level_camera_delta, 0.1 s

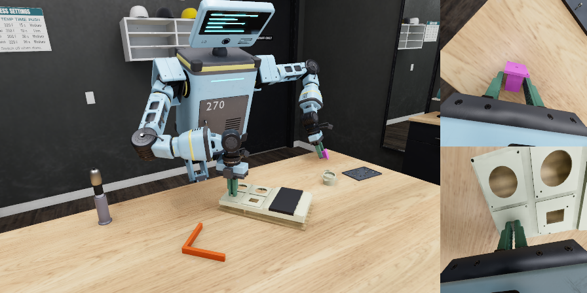R 25 475 884, 0 100 0, 89 0 -46, 7. L 532 509 1342, 31 93 -20, -53 0 -85, 42. Base. Camera 1294, -2 31 95, 100 5 0

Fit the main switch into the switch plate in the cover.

R500502500500500500494 L500500500500500500471 B500500500
